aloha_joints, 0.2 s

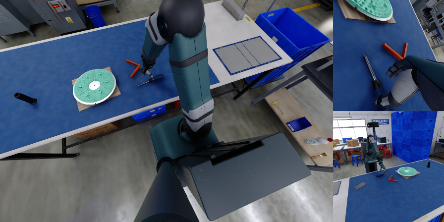R joints -12 26 120 10 -20, 525 103 68, -14 -24 -96, 86 46 -24, 58, tips 15 10 125, 21 83 126, 4 83 125. Torso joints 556. Base. Camera -7 155 721, 34 -12 -93, -33 -95 0
[-0.211, 0.449, 2.094, 0.169, -0.340, 0.60, 0.015, 0.010, 0.125, 0.021, 0.083, 0.126, 0.004, 0.083, 0.125, 0.556, 0.000, 0.000, 0.000]

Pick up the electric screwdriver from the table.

[-0.163, 0.412, 2.211, -0.044, -0.078, 0.60, 0.015, 0.010, 0.125, 0.021, 0.083, 0.126, 0.004, 0.083, 0.125, 0.556, 0.000, 0.000, 0.000]
